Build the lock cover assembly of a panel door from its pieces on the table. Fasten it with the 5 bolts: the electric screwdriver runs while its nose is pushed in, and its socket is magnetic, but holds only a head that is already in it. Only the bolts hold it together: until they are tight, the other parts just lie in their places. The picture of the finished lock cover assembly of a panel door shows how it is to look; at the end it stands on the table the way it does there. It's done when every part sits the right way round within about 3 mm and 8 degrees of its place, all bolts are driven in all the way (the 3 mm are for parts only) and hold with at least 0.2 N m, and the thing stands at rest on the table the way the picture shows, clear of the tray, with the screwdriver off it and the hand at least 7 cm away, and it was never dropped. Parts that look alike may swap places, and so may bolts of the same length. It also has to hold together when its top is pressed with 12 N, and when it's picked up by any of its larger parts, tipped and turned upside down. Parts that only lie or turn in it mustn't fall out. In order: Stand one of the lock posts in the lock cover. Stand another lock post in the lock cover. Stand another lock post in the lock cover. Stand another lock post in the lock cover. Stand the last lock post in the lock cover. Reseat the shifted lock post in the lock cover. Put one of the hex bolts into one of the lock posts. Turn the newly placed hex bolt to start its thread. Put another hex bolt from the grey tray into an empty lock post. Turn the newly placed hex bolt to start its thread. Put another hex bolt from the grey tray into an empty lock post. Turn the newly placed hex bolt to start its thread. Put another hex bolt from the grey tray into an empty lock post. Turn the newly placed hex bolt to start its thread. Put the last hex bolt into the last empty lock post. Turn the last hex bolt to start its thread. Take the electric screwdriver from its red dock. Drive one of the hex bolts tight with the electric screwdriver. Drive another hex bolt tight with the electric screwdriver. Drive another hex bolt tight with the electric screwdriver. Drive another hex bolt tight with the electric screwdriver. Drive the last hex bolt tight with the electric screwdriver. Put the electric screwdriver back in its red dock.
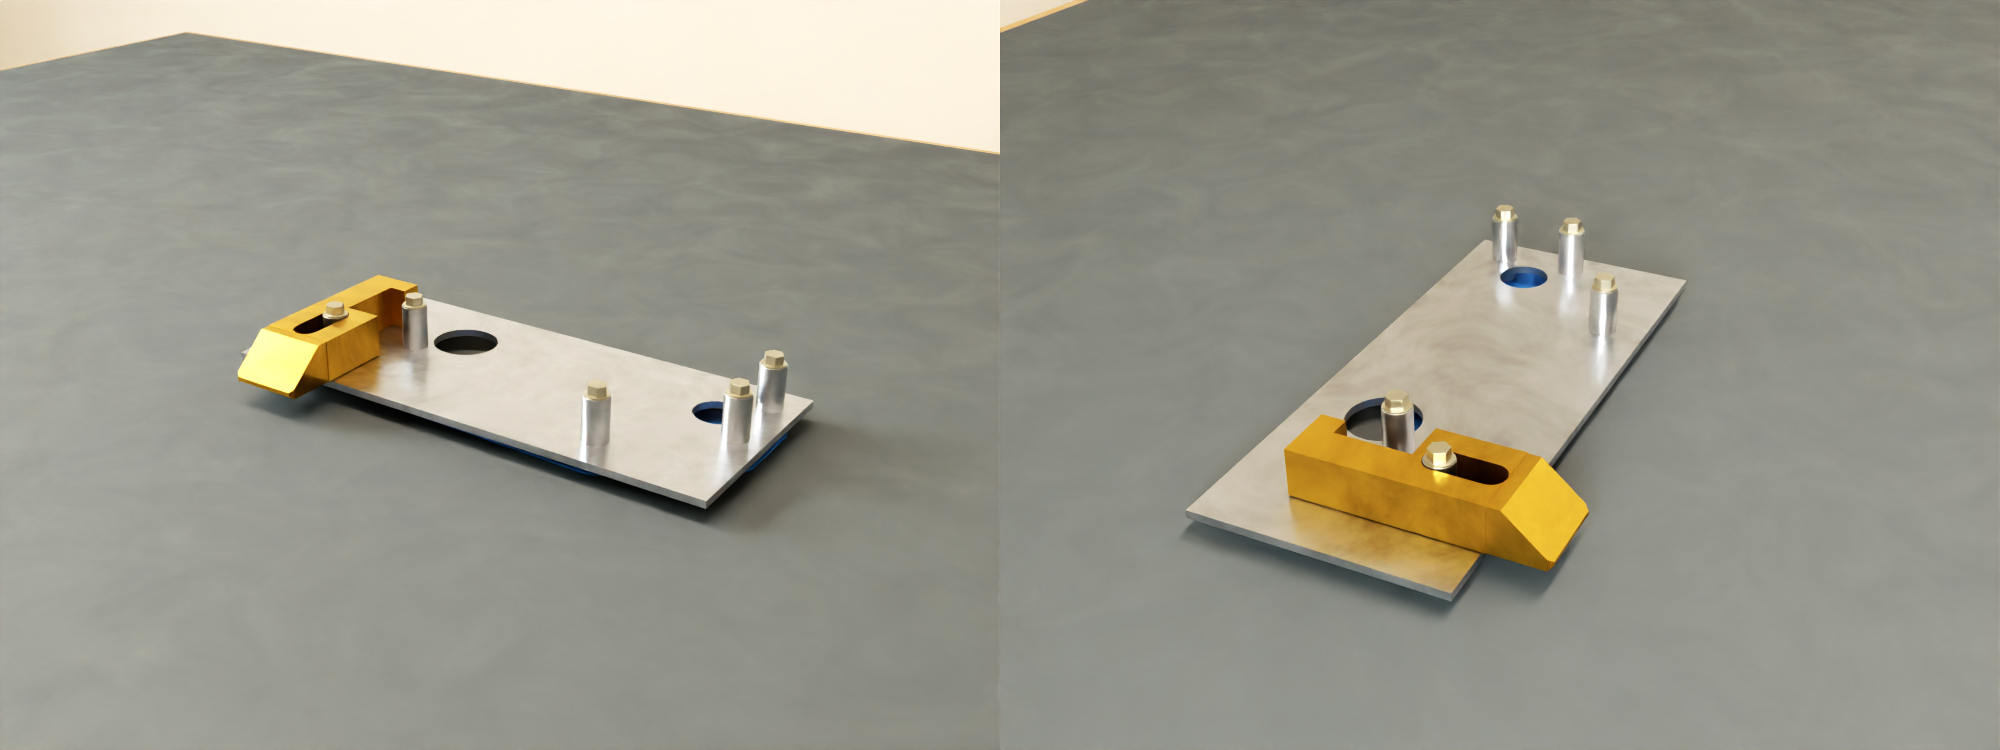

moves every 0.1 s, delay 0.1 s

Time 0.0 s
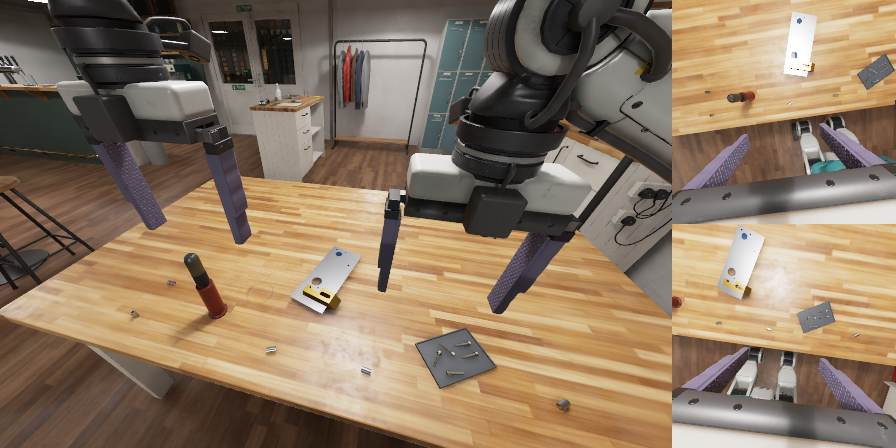C536 R532560297499600501597501477128e596526275 L450546312501600501597499477128e392484266 E513536

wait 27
E499501
E489516
E472541
E457565
E452572
E462557
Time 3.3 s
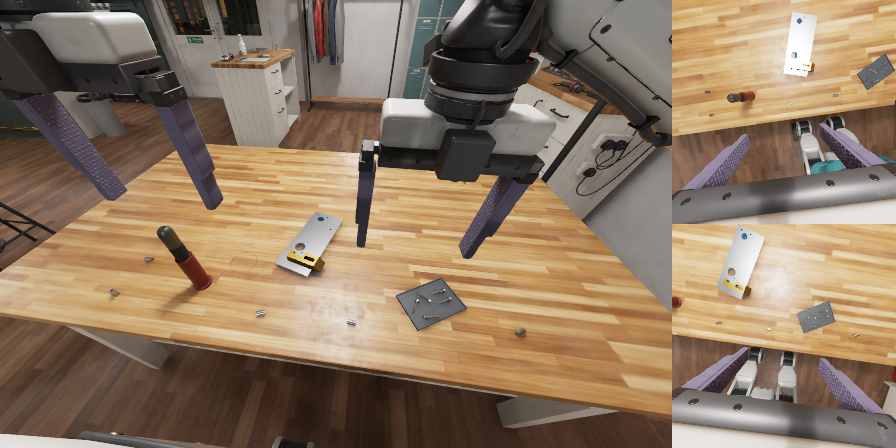C546 R523556302499600501599501489128e590522289 L440542308501600501599499490128e388480254 E506546

hold
hold
hold
hold
hold
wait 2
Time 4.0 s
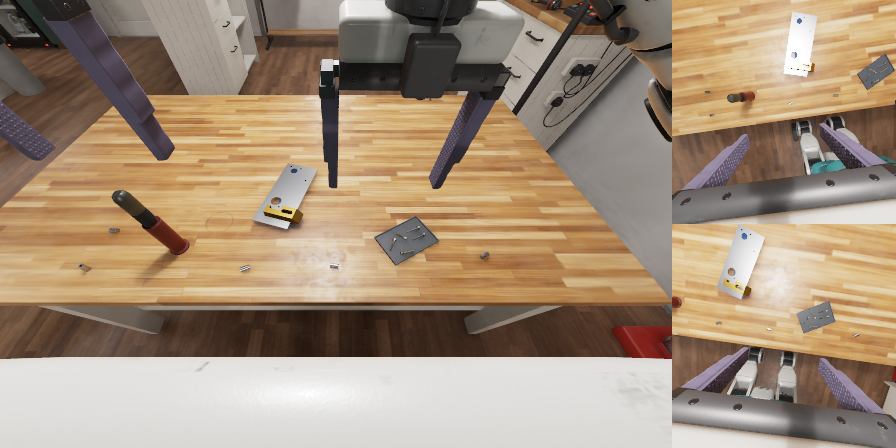C555 R516554307499600501600501499128e583519300 L433540303501600501600499500128e386477245 E500555

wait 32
R500499500 L500499500
R500493500 L500493500e500493500
R500485500e500485500 L500485500e500484500
R500479500e500478500 L500479500e500478500
R500477500e500477500 L500477500e500476500
R500479500e500479500 L500479500e500478500
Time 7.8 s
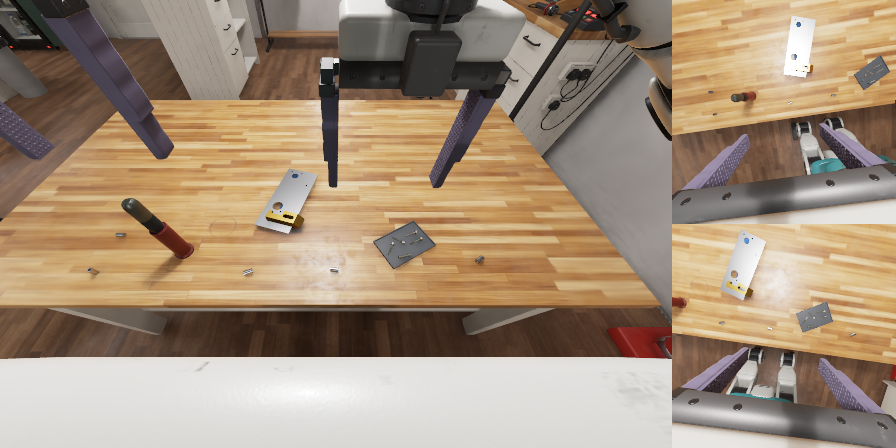C555 R516553307499600501600501499128e583520300 L433539304501600501600499500128e386478245 E500555

R500485500 L500485500
R500494500 Le499494501
hold
hold
hold
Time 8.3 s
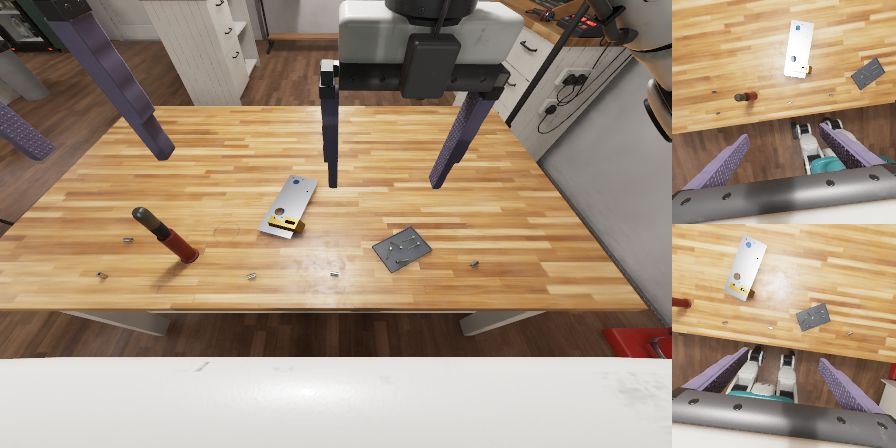C555 R516554307499600501600501499128e583519300 L433540304500600501600500500128e386477245 E500555

hold
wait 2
R499500500 L499500499 B500500504
R497500500500499500500 L497500497500499500500 B500500511
R493500501500498500500 L493500495500498500500 B500500519
R490500502500497500500 L491500494500497500500 B500500527
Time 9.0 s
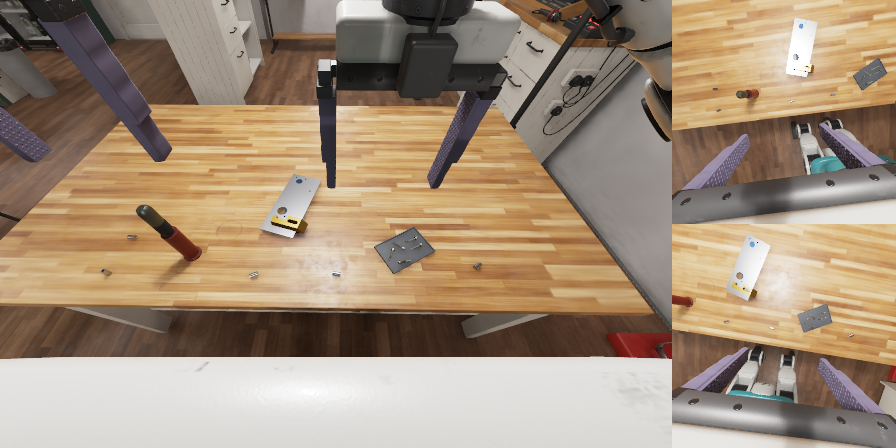C555 R515554307499600501600501501128e583519300 L432540303500600501600500501128e386478246 E500555

R489500502500497500500 L490500493500497500500 B500500534
R489500501500497500500 L490500492500497500500 B500500540
R490499501500497500500 L490499492500497500500 B500500547
R490499501500497500500 L491500492500497500500 B500500554
R491500501501497500500 L492500492500497500500 B500500559
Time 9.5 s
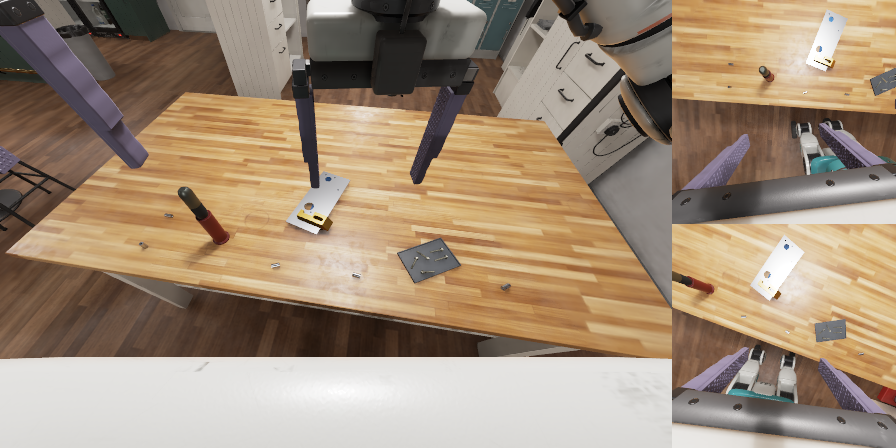C555 R509553308499600500600501506128e579519300 L427539299501600501600499507128e382481243 E500555

R491500500501497500500 L492500493500497500500 B500500564
R492500500500498500500 L493499494500497501500 B500500568
R493500501500498500500 L494500494 B500500572
R494500501500498500500 L495500495499498500500 B500500576
R495500500500498500500 L495500495 B500500578
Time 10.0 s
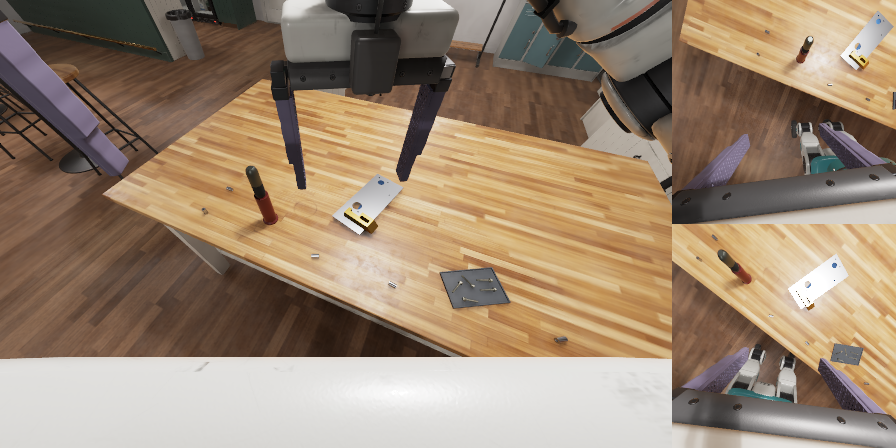C555 R505554308499600500599501511128e575518300 L423540295500600501599499512128e379484240 E500555

R496500500 L496500496500499500500 B500500580
R497500500 L498500497 B500500581
R498500500 L498499498 B500500581
R499500500 B500500580
L500500501 B500500579
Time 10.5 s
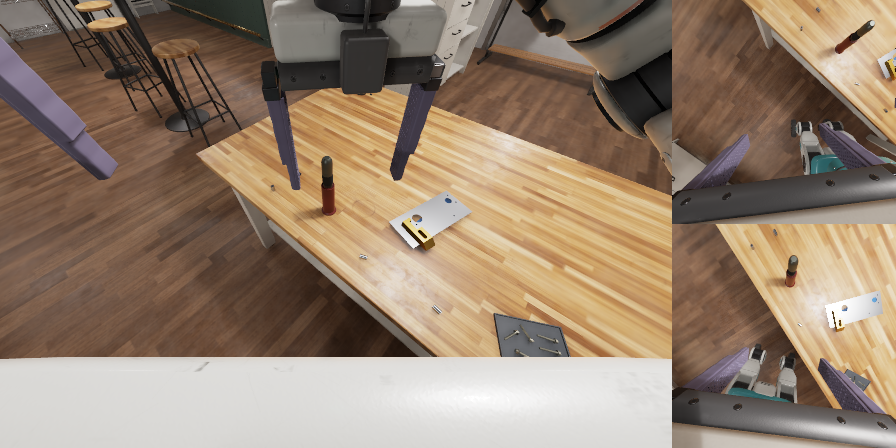C555 R503554308499600500599501513128e574518301 L421539293501600501599499513128e378485238 E500555

R501500500 L502500501 B500500577
R503500500 L502500502 B500500574
R504500499 L503500503 B500500570
R504500499500501500500 L504500503500501500500 B500500566
R505500500500502500500 L505500504500502500500 B500500562
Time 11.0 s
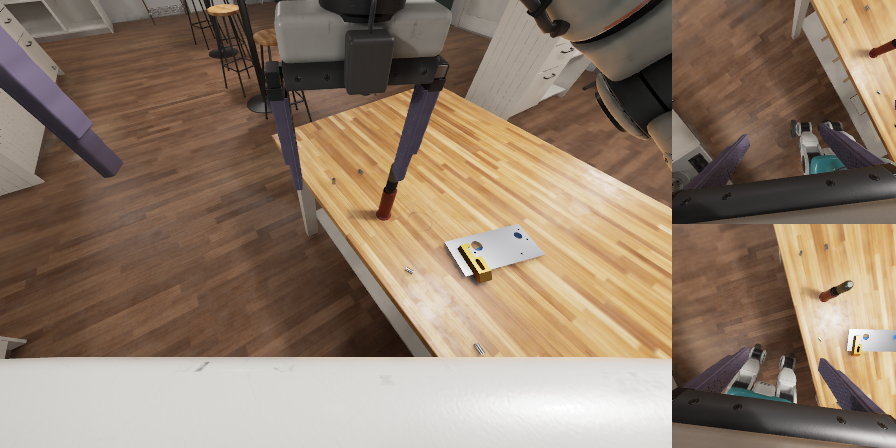C555 R504554308499600500599501512128e574518301 L422540294501600501599499513128e378485239 E500555

R506500500500502500500 L505500505500502501500 B500500557
R508500499500502500500 L506500505500502501500 B500500550
R509500499500502500500 L508499506500503500500 B500500544
R509500499500503500500 L509499507500503500500 B500500537
R509500499500503500500 L508500507500503500500 B500500530
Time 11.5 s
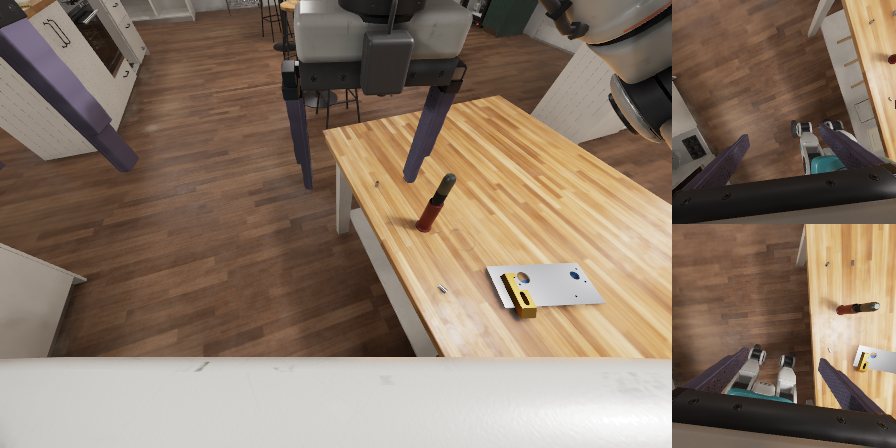C555 R508554308499600500600501508128e576519301 L426539297500600501600500508128e381482240 E500555

R510500499500503500500 L509500508500503500500 B500500523
R510500499500503500500 L509500508500503500500 B500500516
R511500499500503500500 L510500508500503500500 B500500508
R511500499500503500500 L510500508500503500500 B504500502
R510500499500503500500 L509500507500503500500 B514500499
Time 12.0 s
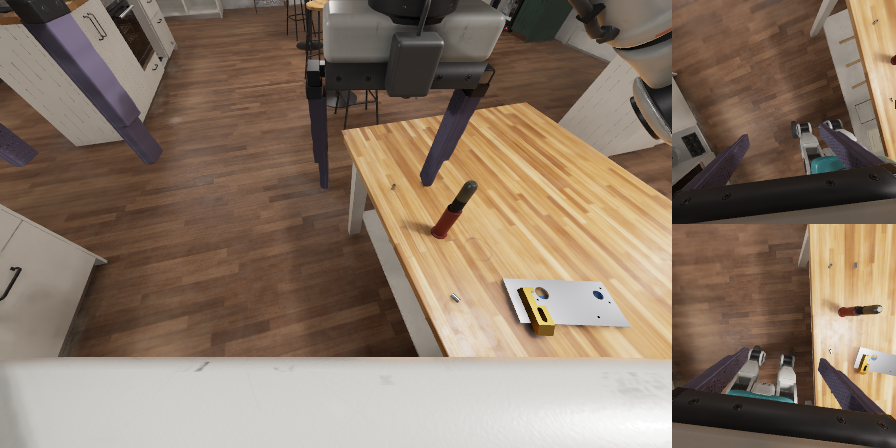C555 R513554307499600501600501502128e580519301 L431539302500600501600500502128e385478243 E500555

R506500500 L506501506 B527500499
R502501502499501500500 L503501505 B539500500
B549500501
B556500501
R500500501500500500500 B560500500
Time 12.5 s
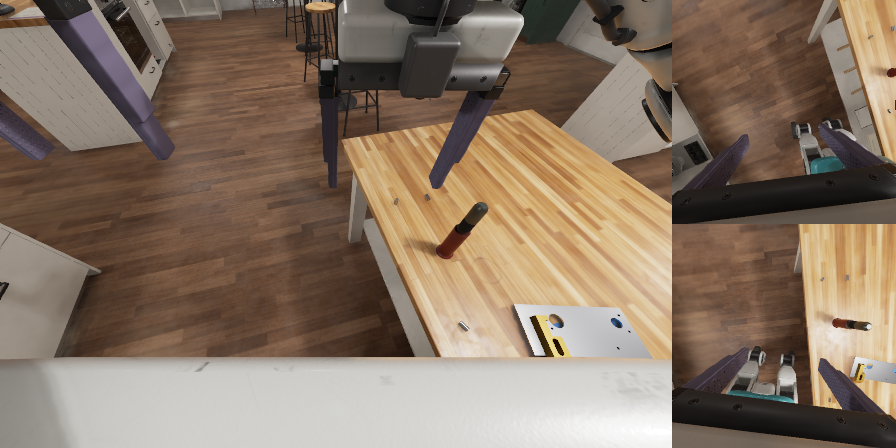C555 R516553307499600501600501499128e583520297 L433539303500600501600500500128e387477242 E500555

B560500500
B557500500
R500500499 B552500500
L500500499 B543500500
B532500500
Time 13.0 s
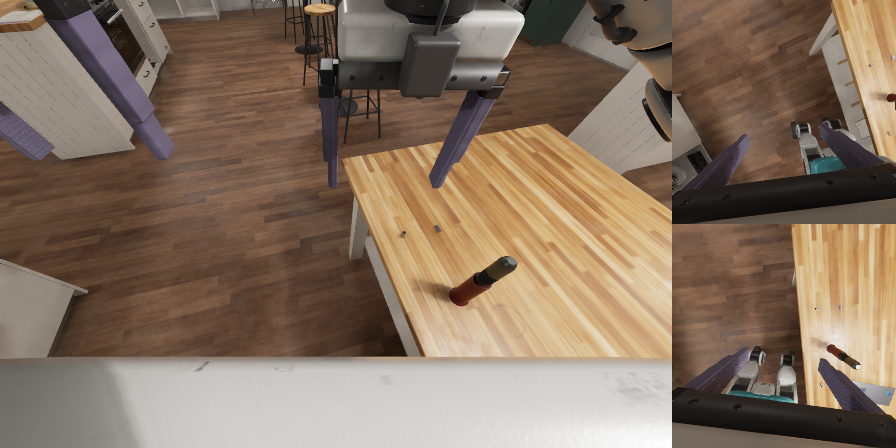C555 R516554307499600501600501499128e583519298 L433539303500600501600500500128e387477242 E500555

B519500500
hold
R501499498 L501499498501501500500 B500500496
R504499498501501500500 L503499500501502500500 B499500488
R508500499500502500500 L507500506500502500500 B500500480
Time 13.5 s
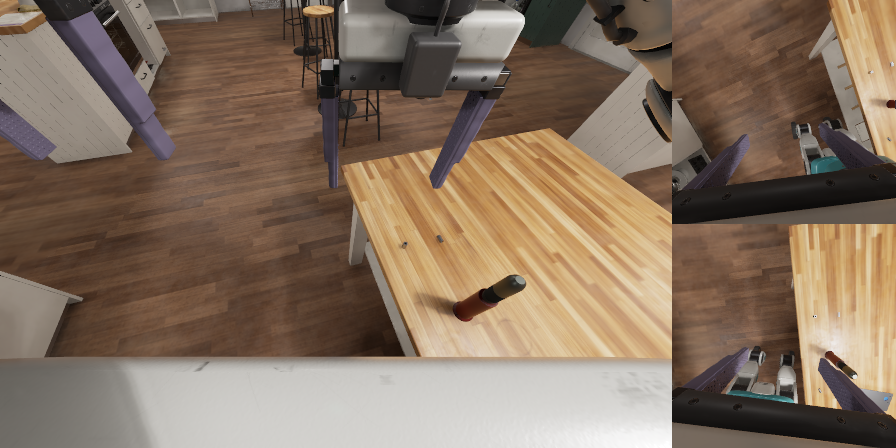C555 R516553307499600501600501499128e583520301 L433539304500600501600500499128e387477245 E500555

R510501499500503500500 L510501509499503500500 B500500472
R511500498500504500500 L511500508500503500500 B501500465
R510500497500503500500 L511499506501503500500 B501500458
R509500497500503500500e511498495 L510500506500503500500 B500500452
R510500498499503500500 L510500506500503500500 B500500446
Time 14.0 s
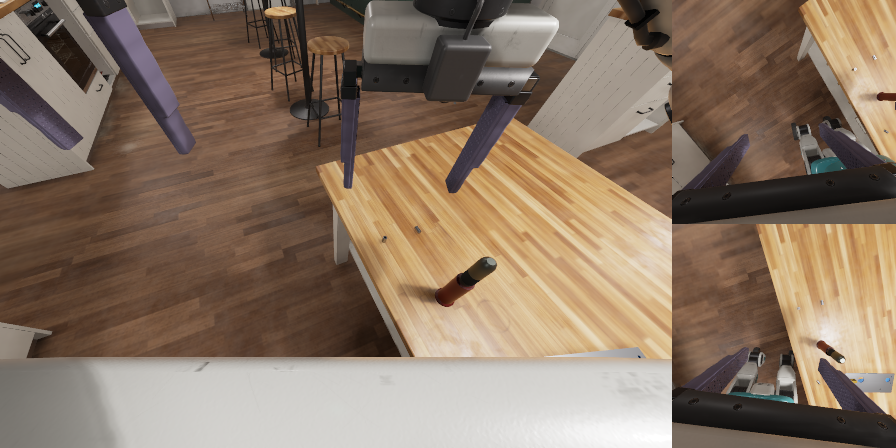C555 R521554306499600501600501493128e586520300 L438539307500600501600500494128e390475247 E500555

R510500498500503500500 L510500505500503500500 B500500440
R509500498500503500500 L509500506500503500500 B500500435
R507500497500502500500 L508500505 B500500430
R506500498500502500500 L507500504501502499500 B500500427
R506500498500502500500 L506500503501502499500 B500500424
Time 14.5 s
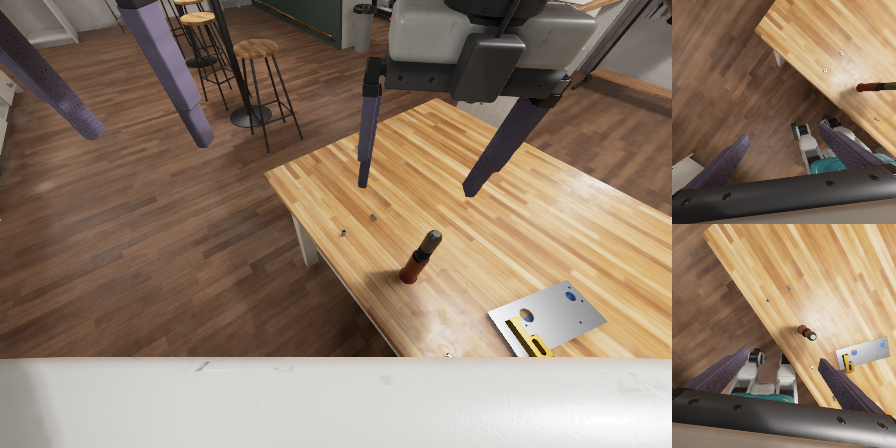C555 R526553304499600501599501488128e590519299 L443539310500600500599500489128e394473251 E500555

R505500498 L505500503500502500500 B500500422
R504500499500501500500 L504500502 B500500420
R503500499 L503500502 B500500419
R502499499500501500500 L502499501 B500500419
B500500421
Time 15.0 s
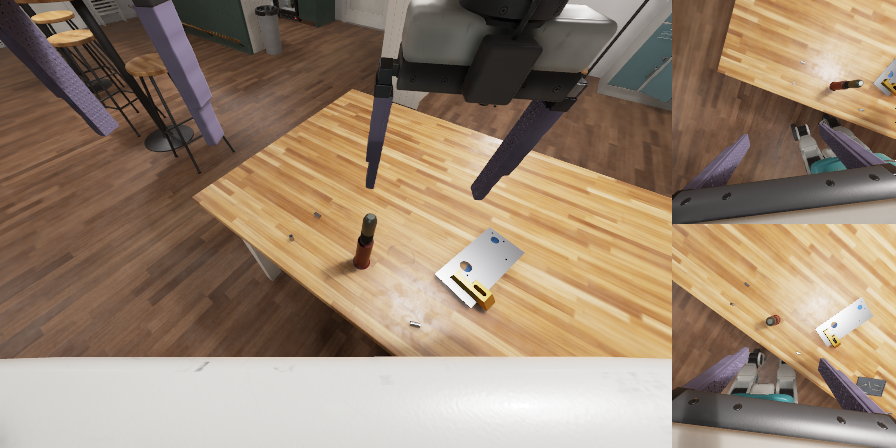C555 R528553304499600501599501486128e592520298 L446539312501600500599500486128e396473252 E500555

R499500500 L500500499 B500500422
R498500500 L498500499 B500500424
R497500500500499500500 L497500499 B500500427
R496500501500498500500 L496500498 B500500431
R495500502 L495500497500498500500 B500500435
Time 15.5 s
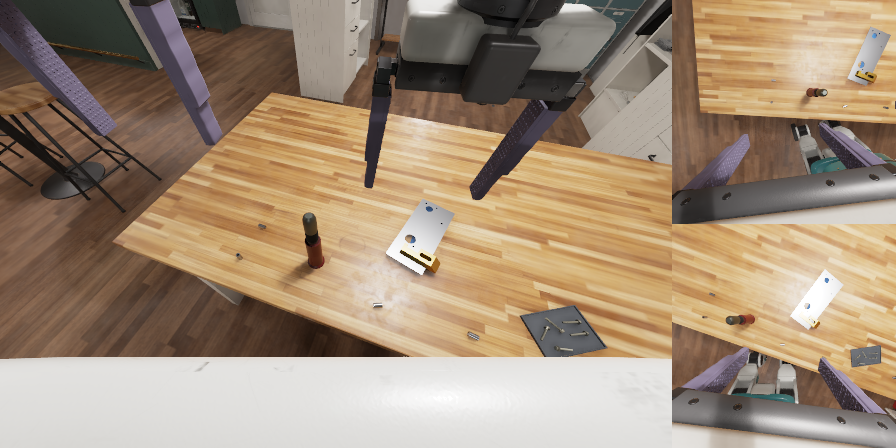C555 R527553304499600501599502486128e592520298 L445539311501600500599500486128e395473252 E500555

R495500502499498499500 L494500496 B500500440
R494500502 L493500496500498500500 B500500446
R492500502500498500500 L491500496501498500500 B500500453
R491500502501497500500 L491500495501497500500 B500500459
R491500502501497500500 L491500494500497500500 B500500466
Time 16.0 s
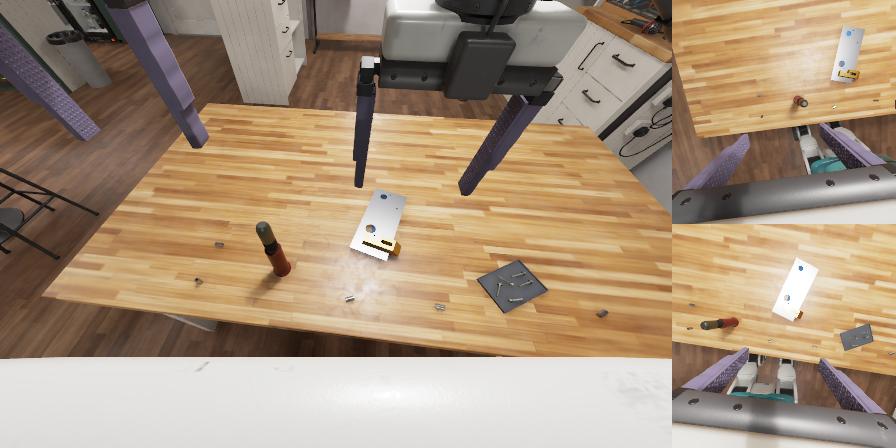C555 R524553305499600501600501490128e590519298 L441539309500600501600500490128e393474251 E500555

R491500502500497500500 L490500494499497500500 B500500473
R490500503500497500500 L490501493500497500500 B500500481
R489500503500497500500 L489501493500497500500 B500500488
R489500502500497500500 L489500493500497500500
R490500502500497500500 L490500493500497500500
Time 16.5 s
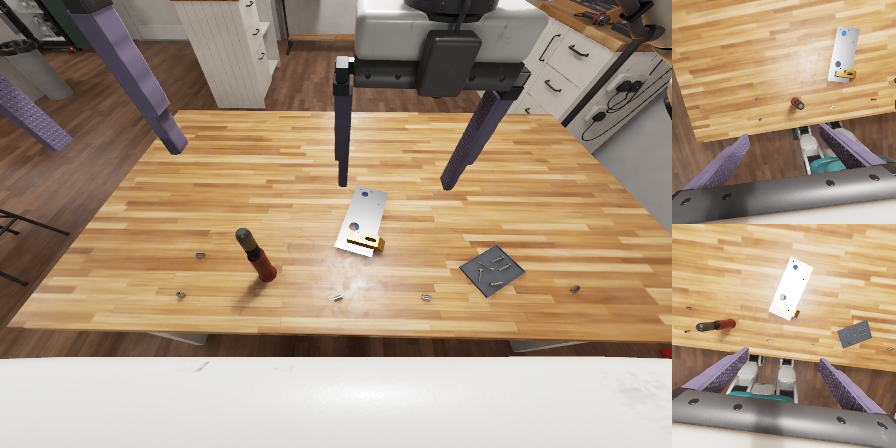C555 R518553306499600501600501496128e586519299 L435539306500600501600500497128e389475248 E500555

R492500501500497500500 L492500494500497500500
R496500501 L496499497
L499500499
hold
hold
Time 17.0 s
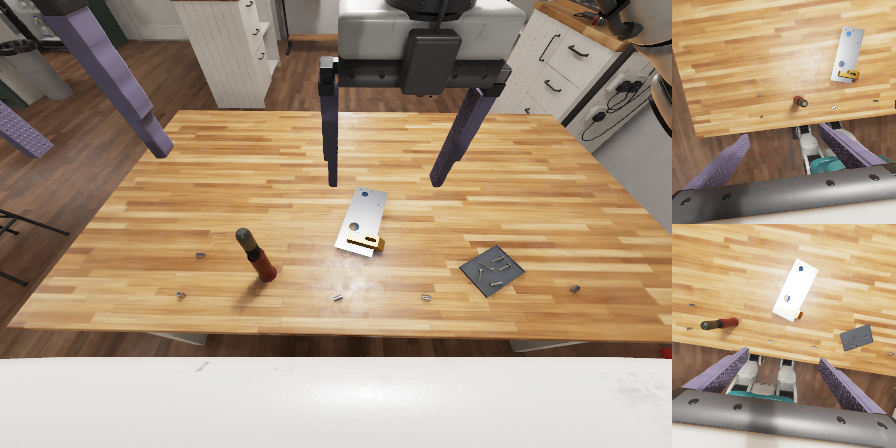C555 R516553307499600501600501499128e583519300 L433539304500600501600500500128e387477245 E500555

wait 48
L500500500500500500460
R502501499 L499503500501500500460
R506502498e509497496 L498506501502501500460
R515503495e519492491 L497514503503502500460
R524505491e530489485 L495523505505502500460
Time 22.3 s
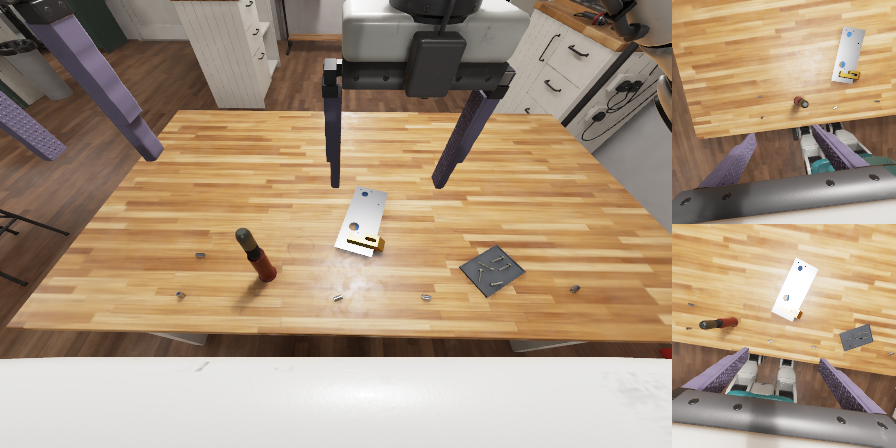C555 R517553306499600501600501499128e585518299 L432540304500600503600500499092e386477245 E500555

R533506487e540486477 L491532508508503500460
R542506483e547484468 L488539513511505499460
R546506481e549485461 L486542515512505499460
R547508480e546495459 L485543516511505499466
R545513481 L486544516511505499500
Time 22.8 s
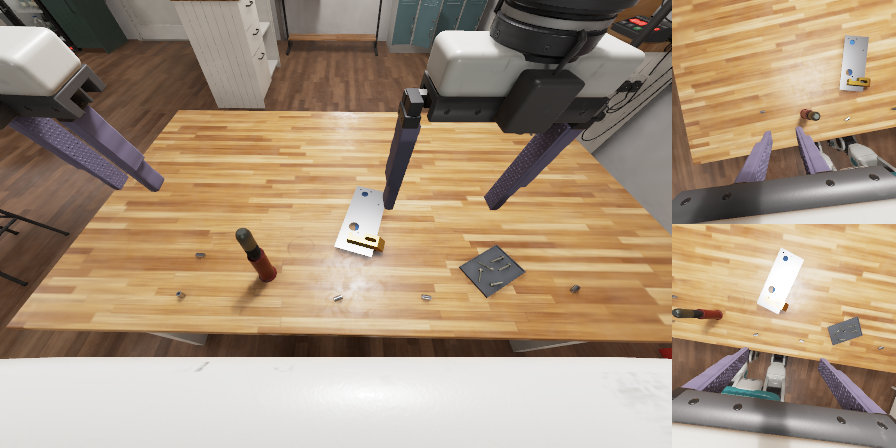C555 R537557299499600502600501499128e608511284 L427559310502598518600499492036e376488242 E500555

R541519483 L487545516512505499500
R534522487 L487545516512505499500
R526524492 L488546514512505498500
R516520496 L490542511511504498500
R506513498 L492535508509503499500
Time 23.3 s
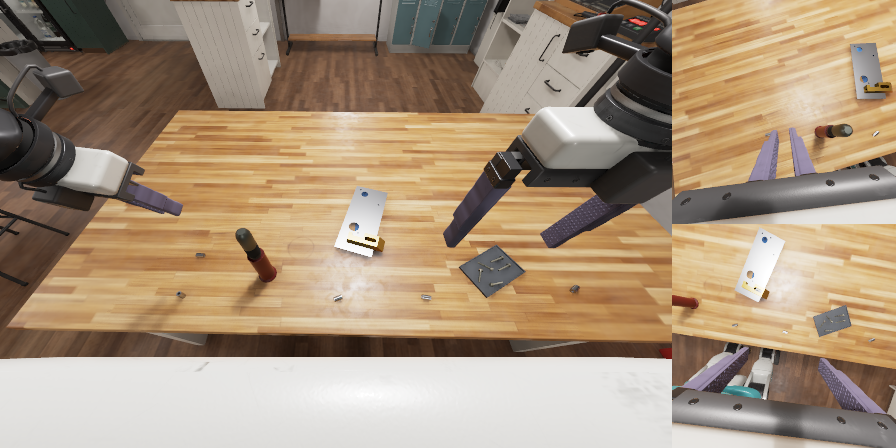C555 R557568291499600501600501500128e626520265 L420585318508592539598499482020e364511238 E500555

R502509500 L495530506508503499500
R501506500 L497533506508504499500e499581478
R500503500 L496541506510504498500e508574470
L493547504511504498500
L493549504511504498500
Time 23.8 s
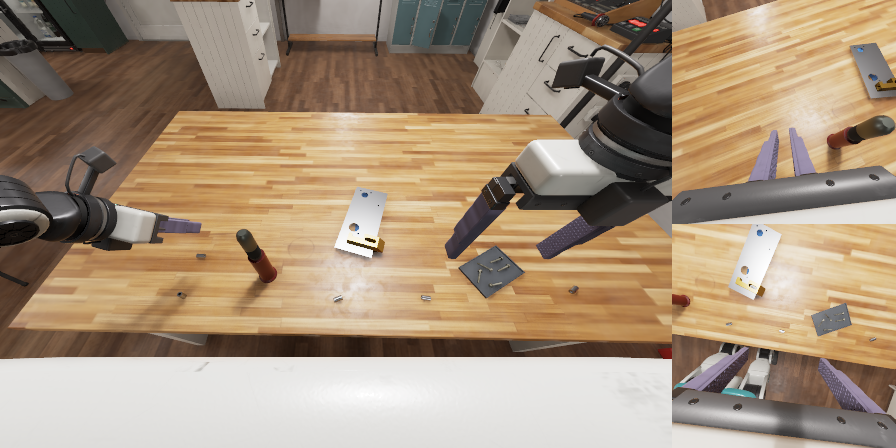C555 R559573290499600501600501499128e628523263 L417605322515583553596499474020e363549227 E500555

L495548504511504497500
L497548503510504497500
L498543502509504497500
L499533500507503498500
L500523499505502499500
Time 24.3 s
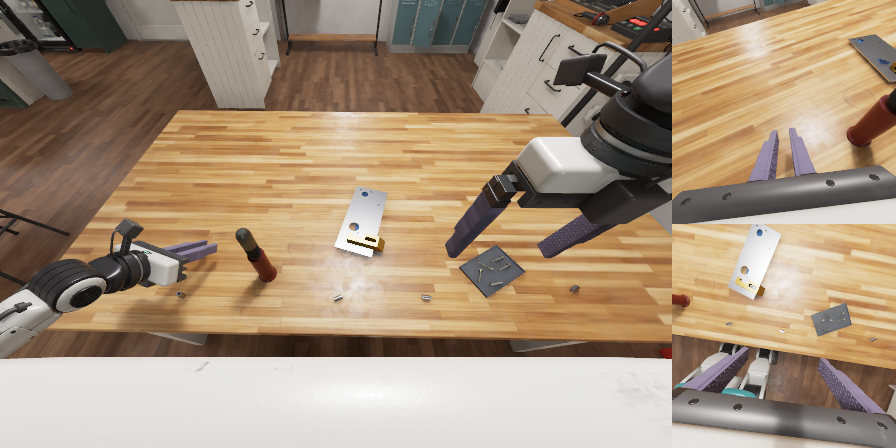C555 R559572290499600501600501499128e627522263 L415631324525570567594500465020e371566212 E500555

L500513500503501499500
L500506501
hold
L499501500
hold
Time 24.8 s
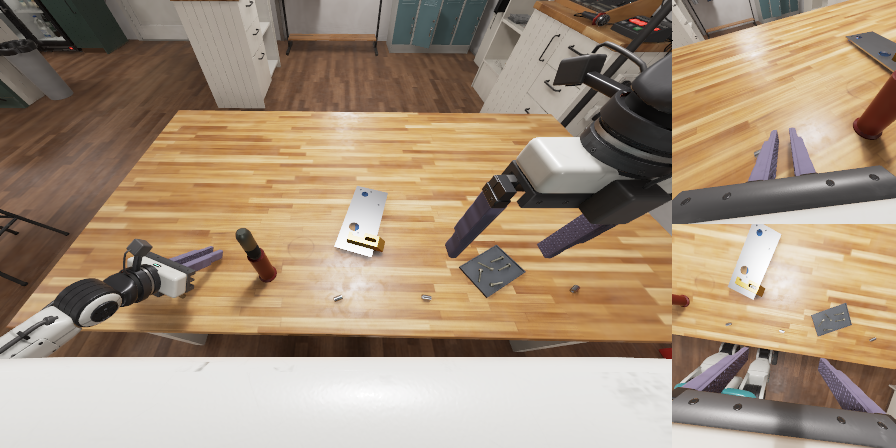C555 R559572290500600501600500499128e627522263 L415638324527566570593500464020e372569211 E500555

hold
hold
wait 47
Le507509494
Le514518489
Le518522488
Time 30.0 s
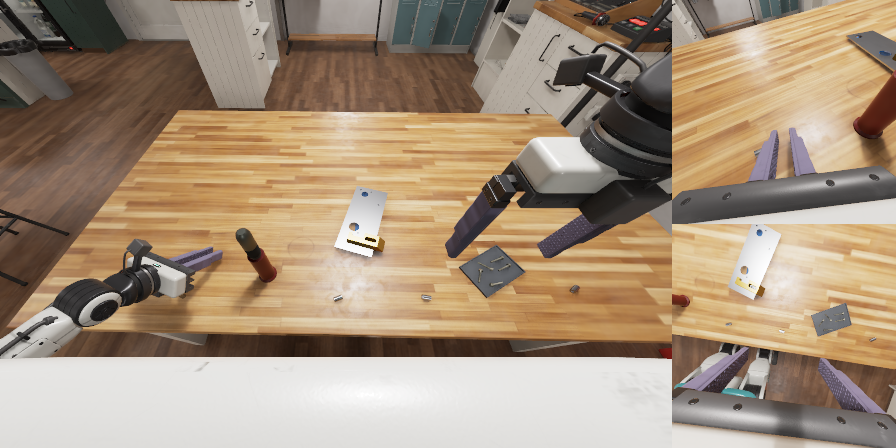C555 R559573290500600501600500499128e627522263 L415638324527567570593500464020e374570210 E500555

Le520524488
Le523525489
Le525524491
Le527524493
L499500497500502500500e517513494
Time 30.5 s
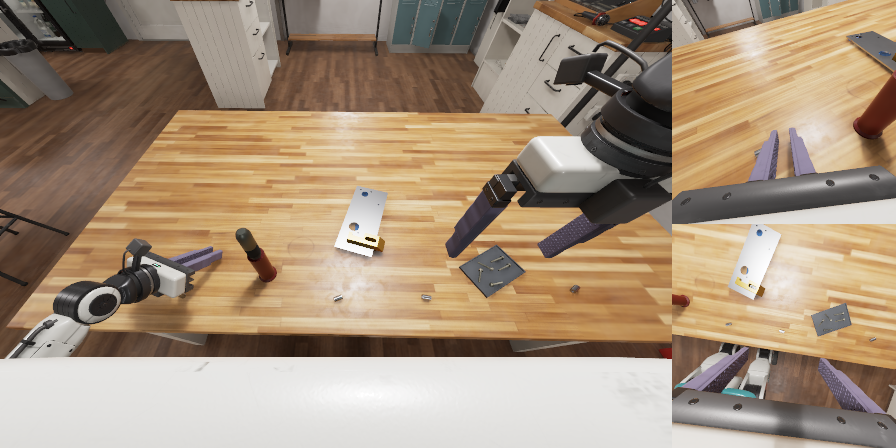C555 R559572290500600501600500499128e627522263 L415638324527566570593500464020e385583204 E500555

L498499494500504500500
L494498488500507500500
L491497482500510500500
L489495478500514500500
L487493475500517500500e481472494
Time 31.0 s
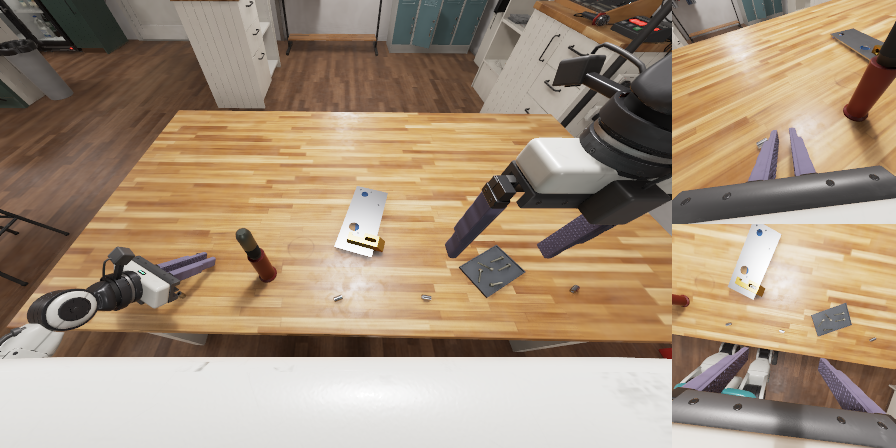C555 R559573290500600501600500499128e627522263 L412637318536567565587500451020e384580201 E500555

L485492474500518500500
L485492473500519500500e499494494
L486494472500519500500
L488496473500519499500
L489500477500517500500
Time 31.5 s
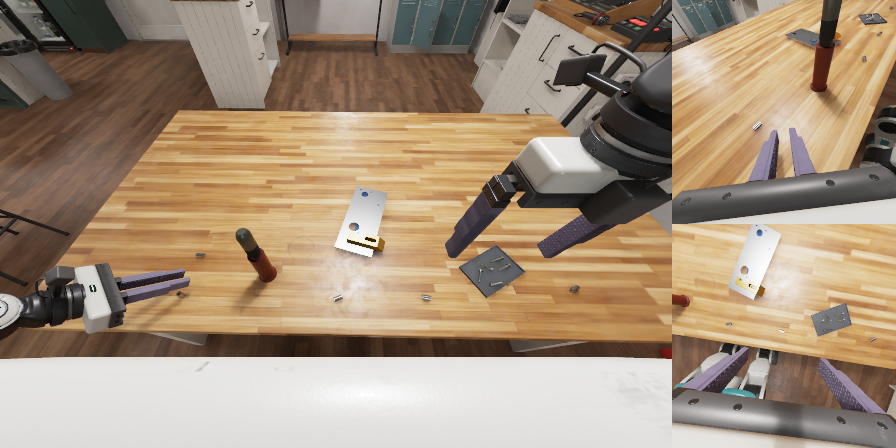C555 R559573290499600501600501499128e627522263 L404633303556567549565500424020e379571197 E500555

L490504481500514500500
L493506487499511500500
L497506492499507500500
L499505496500503500500
hold
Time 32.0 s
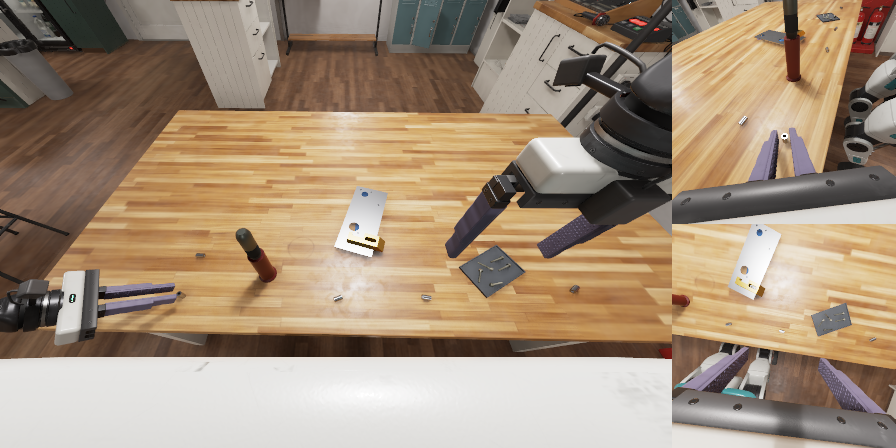C555 R559573290500600501600500499128e627522263 L400635295566566536548500412020e377570201 E500555

hold
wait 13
L500501500
L501504500
L501508501
L501510501
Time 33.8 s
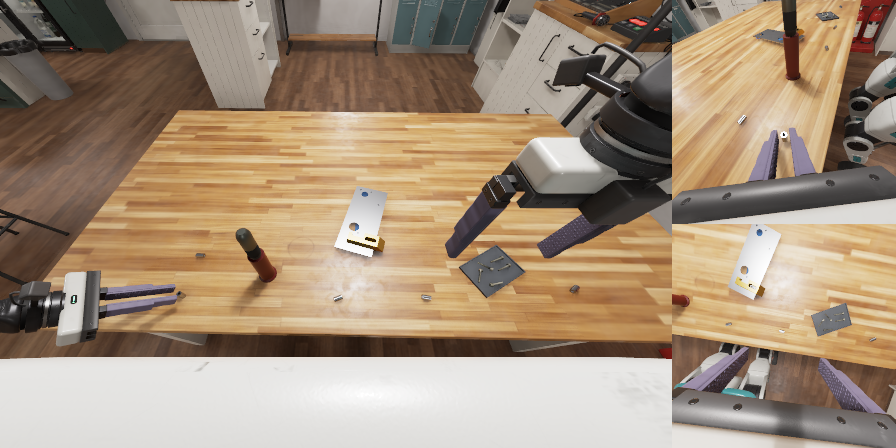C555 R559573290500600501600500499128e627522263 L400636295566566536548500412020e377571201 E500555

L500509501
L499506500
hold
L500501500
L500500500500500500480
L500500500
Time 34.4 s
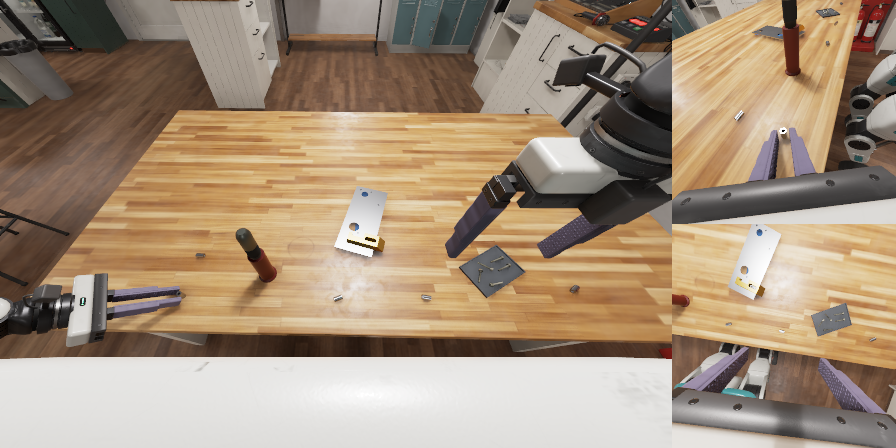C555 R559573290500600501600500499128e627522263 L400640295566566536548500412020e377572202 E500555

hold
hold
hold
hold
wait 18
L500498500499501501500
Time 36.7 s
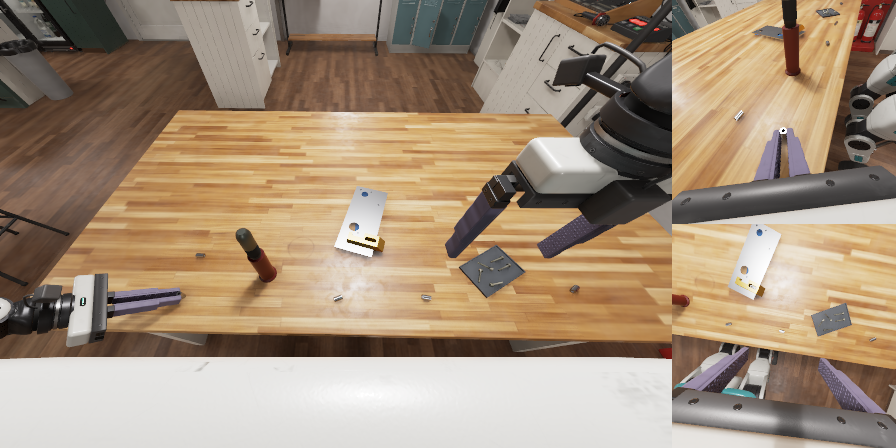C555 R559573290500600501600500499128e627522263 L400640295566566536548500412011e377572202 E500555

L500495500
L500493500498502503500
L500493500497504506500
L501494500496507509500
L501496500495509511500e483479516
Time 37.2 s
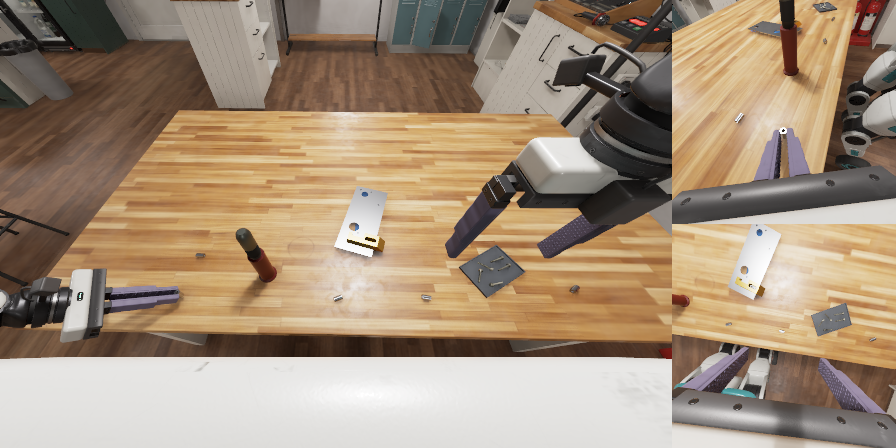C555 R559573290500600501600500499128e627522264 L400637295563571531545500411011e375569203 E500555

L500498500494510513500
L500499500495510514500
L500499500495510515500
L500499501496510515500
L500499501496510515500
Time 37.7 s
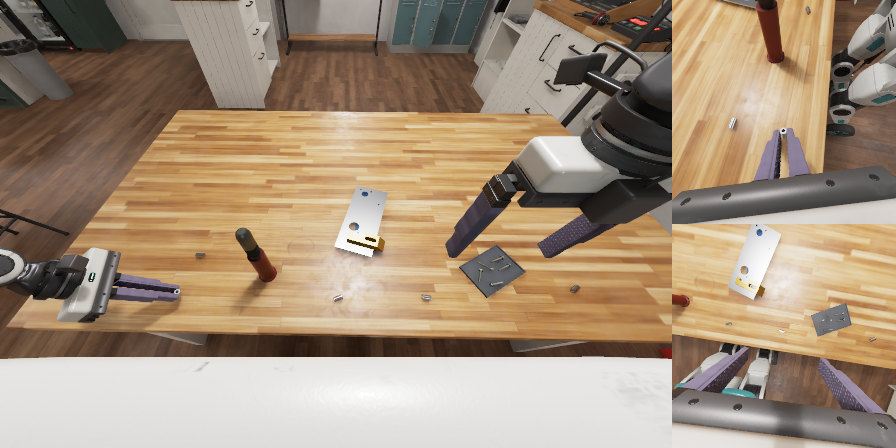C555 R559572290500600501600500499128e627522264 L400636295547587513527500404011e366557214 E500555

L501500500497510515500
L501500500498510514500
L501500499498509513500e496484522
L500500499499509513500e501508512
Re500497499 L500500500500510514500
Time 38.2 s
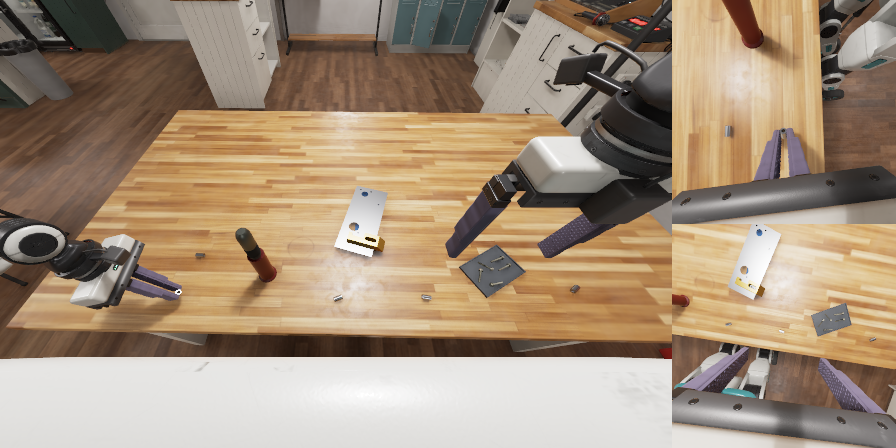C555 R559572290500600501600500499128e627522263 L401636295521598501509499400011e362544228 E500555

L500500500500510515500
L500500501500510516500
L501501500501510516500
L501501500502511516500e507519511
L500501500502511515500
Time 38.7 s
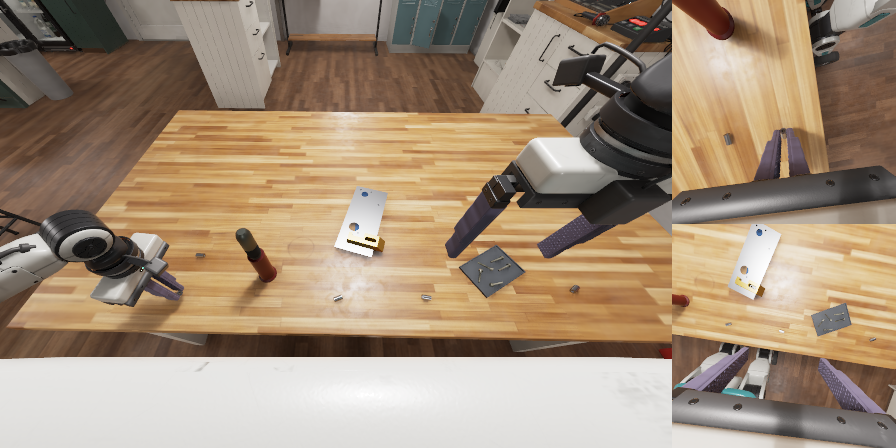C555 R559573290500600501600500499128e627522263 L401636296492600500489500401011e366558232 E500555

L500500500503510515500
L500501500503510515500
L500501500504510515500
L500500500505510515500
L500500500506510514500
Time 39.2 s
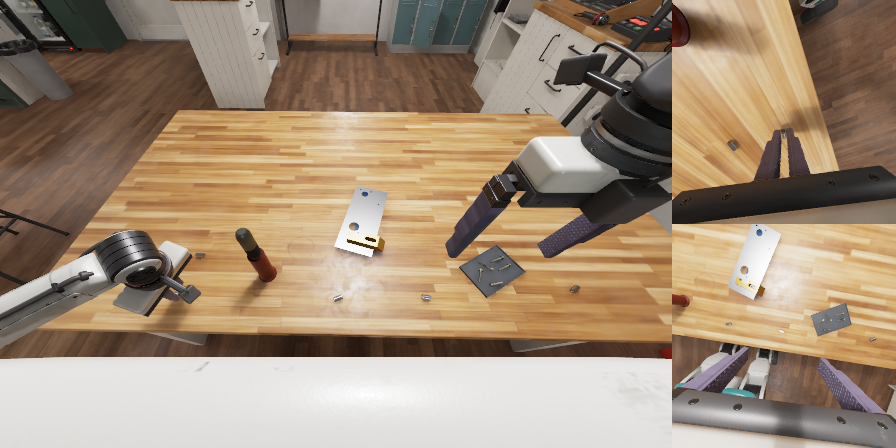C555 R559572290500600501600500499128e627522263 L401636296465593511470499405011e370567237 E500555

L500501500506510514500
L500502500506510514500
L500502501505508512500
L500503501505506509500
L500504500503505505500e504507493
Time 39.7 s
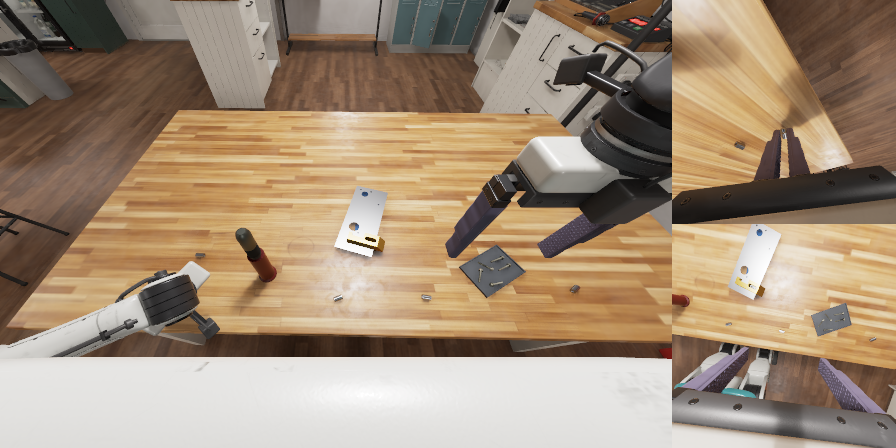C555 R559572290500600501600500499128e627522263 L401637296446579529453499412011e374574237 E500555

L499505500501503503500
L500504501
L501502500
L500502500
L499503500
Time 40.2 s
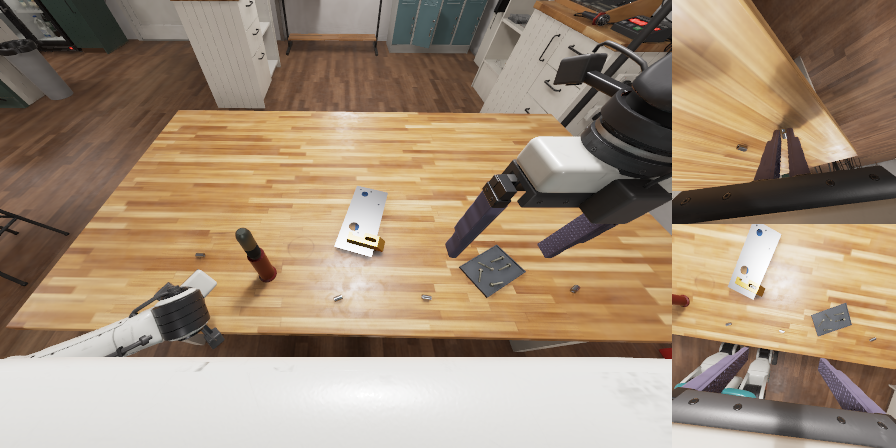C555 R559572290500600501600500499128e627522263 L402638296443575534449499414011e376577235 E500555

L499504500
hold
L500501500
hold
hold
hold
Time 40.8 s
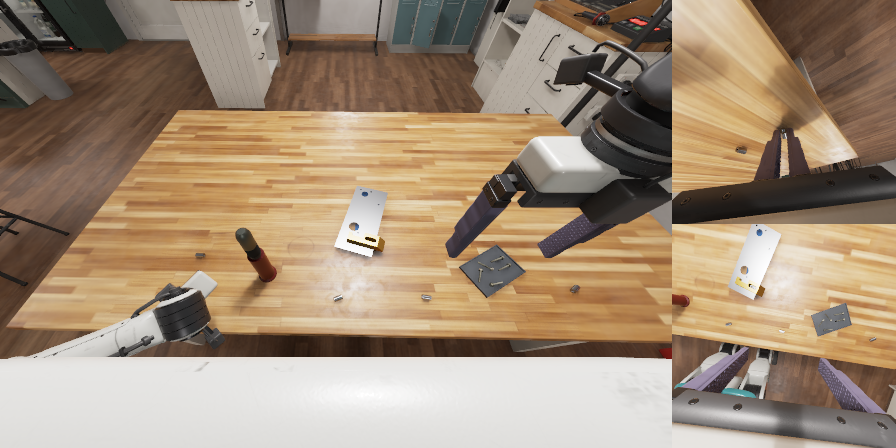C555 R559572290500600501600500499128e627522263 L401640296443575533449499414011e376577235 E500555

hold
hold
L500500500501500500514
L500500500501500500509
hold
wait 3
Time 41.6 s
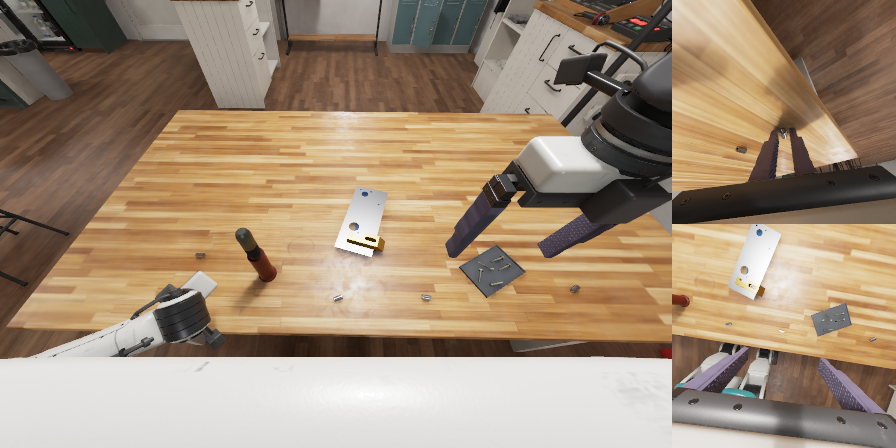C555 R559572290500600501600500499128e627522263 L401640296443575534449500414020e376577235 E500555

hold
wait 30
L500498500
L500495500
L500491500499500499500
L500490500498500498500
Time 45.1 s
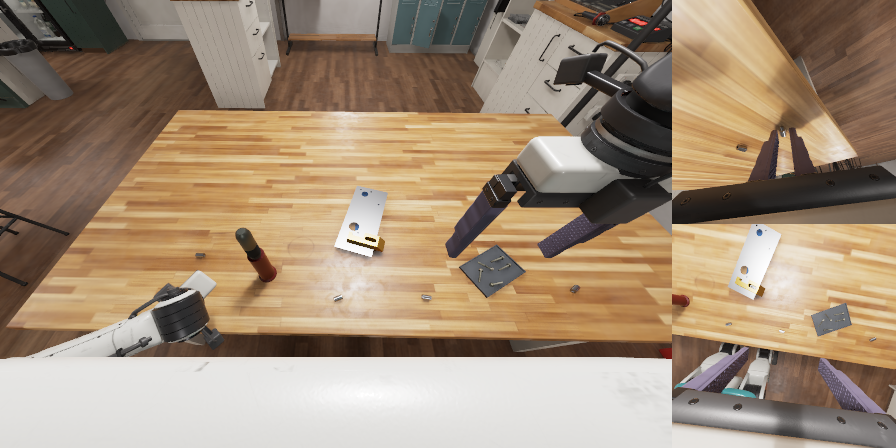C555 R559572290500600501600500499128e627522263 L401638296443575534449500414020e376577235 E500555

L499491500497500495500
L499493500495500492500
L500495500492500488500
L500498500491499486500
L500499500491499485500
